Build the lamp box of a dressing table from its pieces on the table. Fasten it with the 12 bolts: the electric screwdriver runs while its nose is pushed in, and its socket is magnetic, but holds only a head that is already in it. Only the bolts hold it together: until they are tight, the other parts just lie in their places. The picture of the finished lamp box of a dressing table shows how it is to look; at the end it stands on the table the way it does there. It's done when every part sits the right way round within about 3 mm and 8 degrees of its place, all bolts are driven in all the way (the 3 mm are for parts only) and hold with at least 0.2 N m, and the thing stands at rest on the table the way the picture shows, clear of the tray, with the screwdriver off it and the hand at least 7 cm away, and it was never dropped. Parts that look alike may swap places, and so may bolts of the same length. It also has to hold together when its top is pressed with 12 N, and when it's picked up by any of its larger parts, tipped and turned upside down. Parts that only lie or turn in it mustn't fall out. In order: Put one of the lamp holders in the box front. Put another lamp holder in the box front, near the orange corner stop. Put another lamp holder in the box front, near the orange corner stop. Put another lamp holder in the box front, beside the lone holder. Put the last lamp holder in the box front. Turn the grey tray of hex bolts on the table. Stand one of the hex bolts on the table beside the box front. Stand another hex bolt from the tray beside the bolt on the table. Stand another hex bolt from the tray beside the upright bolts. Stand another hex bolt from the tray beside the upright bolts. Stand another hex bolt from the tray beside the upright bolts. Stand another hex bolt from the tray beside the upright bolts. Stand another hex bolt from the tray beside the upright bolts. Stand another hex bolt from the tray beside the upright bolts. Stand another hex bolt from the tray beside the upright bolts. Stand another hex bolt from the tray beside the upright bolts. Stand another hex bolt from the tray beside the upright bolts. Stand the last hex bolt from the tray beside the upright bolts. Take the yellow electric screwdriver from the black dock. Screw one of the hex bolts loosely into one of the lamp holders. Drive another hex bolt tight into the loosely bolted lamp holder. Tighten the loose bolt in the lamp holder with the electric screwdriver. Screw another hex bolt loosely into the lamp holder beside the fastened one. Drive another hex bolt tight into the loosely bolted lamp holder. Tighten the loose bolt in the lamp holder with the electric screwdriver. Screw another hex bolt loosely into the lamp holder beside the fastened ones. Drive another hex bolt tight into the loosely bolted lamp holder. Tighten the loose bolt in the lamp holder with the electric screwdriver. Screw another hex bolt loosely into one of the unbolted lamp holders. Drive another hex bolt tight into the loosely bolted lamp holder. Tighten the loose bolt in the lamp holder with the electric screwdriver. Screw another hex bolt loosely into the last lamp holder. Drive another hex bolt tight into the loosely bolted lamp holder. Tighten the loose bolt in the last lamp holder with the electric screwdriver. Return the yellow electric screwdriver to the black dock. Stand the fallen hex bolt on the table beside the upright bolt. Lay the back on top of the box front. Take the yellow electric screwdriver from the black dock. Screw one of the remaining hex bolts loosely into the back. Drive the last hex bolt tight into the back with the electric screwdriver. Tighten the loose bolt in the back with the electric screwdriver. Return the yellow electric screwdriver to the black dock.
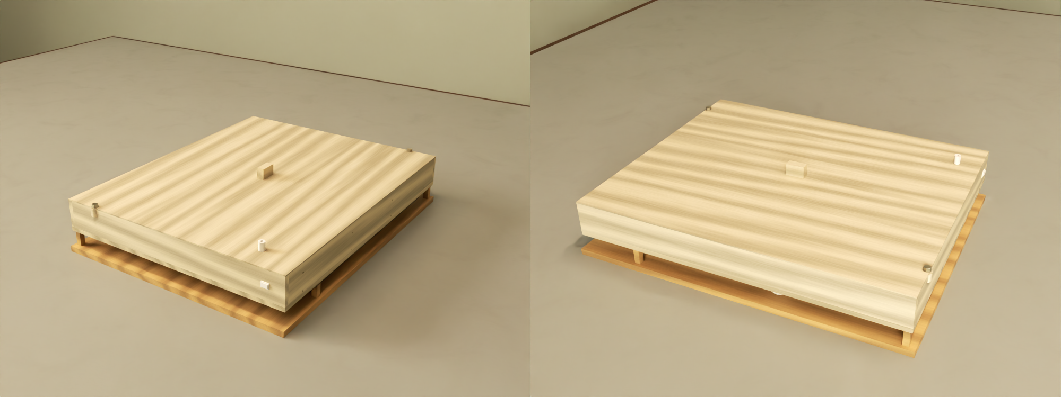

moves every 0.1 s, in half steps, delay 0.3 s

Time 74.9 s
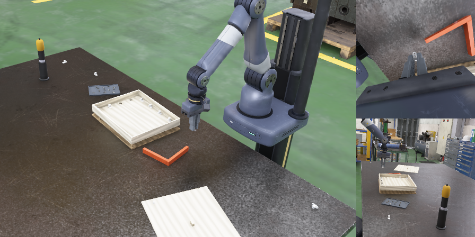C533 R528745615500600500424500435009e575626650

R424508568501502502500
R432520560
R447534549
R468540529
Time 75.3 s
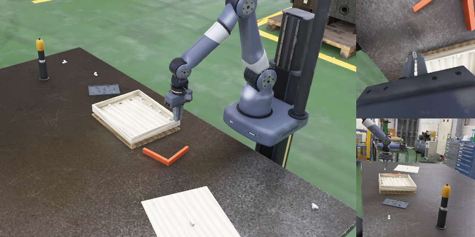C533 R511745630501600499423500436009e567627655

R490538508
R502528499
R504516499
R502506500
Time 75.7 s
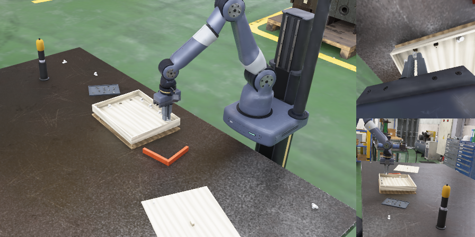C533 R501753639500600500423500436009e557632657

hold
hold
hold
hold
